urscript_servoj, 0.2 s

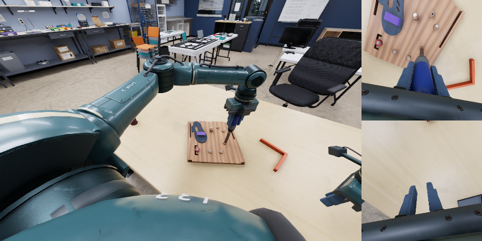R joints 87 57 -95 107 -94 83 -10, 440 -260 130, 0 0 -100, 87 -49 0, 21. L joints 92 18 -95 71 94 -86 98, 549 77 178, 0 0 -100, 71 -71 0, 32. Torso joints 377. Base. Head 35 43. Camera 97 47 550, 60 42 -68, 57 -82 0
servoj([1.5103, 0.9884, -1.6661, 1.8653, -1.6424, 1.4448, -0.1680]) # right
rq_move(205) # right
servoj([1.6135, 0.3087, -1.6644, 1.2334, 1.6385, -1.5071, 1.7068]) # left
rq_move(181) # left
set_torso([0.377])
set_base([0.000, 0.000, 0.0000])
set_head([0.6121, 0.7496])

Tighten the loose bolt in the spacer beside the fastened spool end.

servoj([1.5102, 0.9881, -1.6660, 1.8641, -1.6417, 1.4447, -0.1690]) # right
servoj([1.6070, 0.3069, -1.6664, 1.2330, 1.6365, -1.5030, 1.7081]) # left
rq_move(255) # left
set_base([0.000, 0.000, -0.0001])
set_head([0.6097, 0.7496])
